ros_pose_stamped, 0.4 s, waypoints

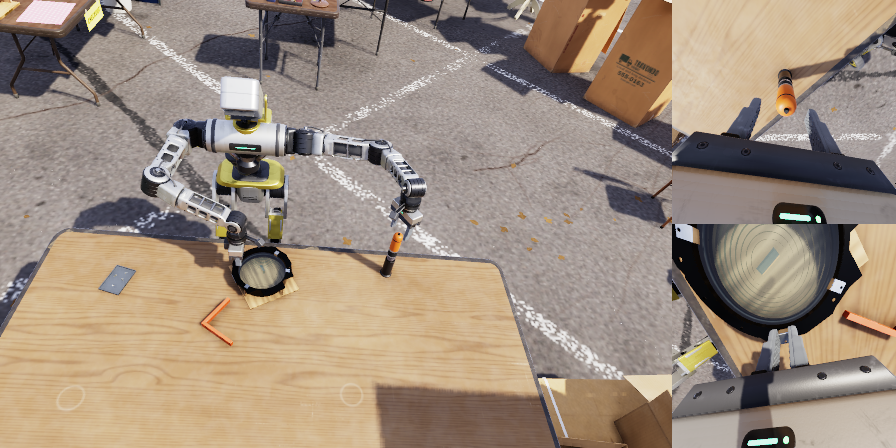R 436 -2 94, 0 1 -100, 100 -4 0, 13. L 411 569 273, 0 0 -100, -87 -50 0, 62. Base. Camera 1431 153 1396, -67 12 -73, 5 99 12
right_pose: {position: {x: 0.4356, y: -0.0016, z: 0.0939}, orientation: {x: -0.719, y: -0.695, z: -0.003, w: 0.001}}
right_gripper: {position: 0.0133}
left_pose: {position: {x: 0.4108, y: 0.5692, z: 0.2727}, orientation: {x: 0.866, y: -0.500, z: 0.000, w: 0.002}}
left_gripper: {position: 0.0622}
base: {forward: 0.0000, left: 0.0000, turn_left: 0.000}

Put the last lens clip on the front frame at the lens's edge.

right_pose: {position: {x: 0.4355, y: -0.0036, z: 0.0859}, orientation: {x: -0.719, y: -0.695, z: -0.004, w: 0.002}}
right_gripper: {position: 0.0000}
left_pose: {position: {x: 0.4106, y: 0.5690, z: 0.2727}, orientation: {x: 0.866, y: -0.500, z: 0.000, w: 0.002}}
base: {forward: 0.0000, left: -0.0001, turn_left: 0.000}
